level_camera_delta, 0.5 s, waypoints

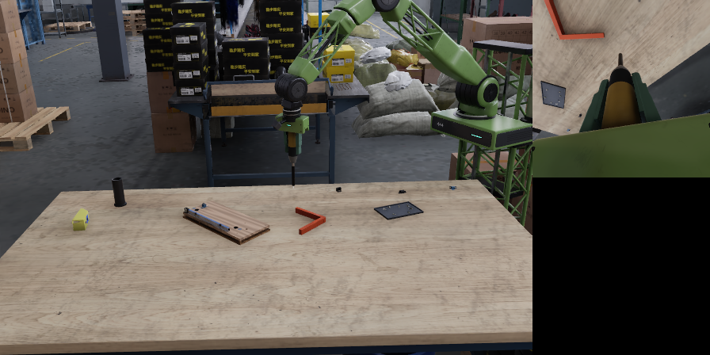R 77 635 1855, 2 100 5, -86 -1 52, 34. Base. Camera 845, -1 37 93, 100 3 0

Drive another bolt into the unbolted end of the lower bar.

R500499499500500500489 B597450542
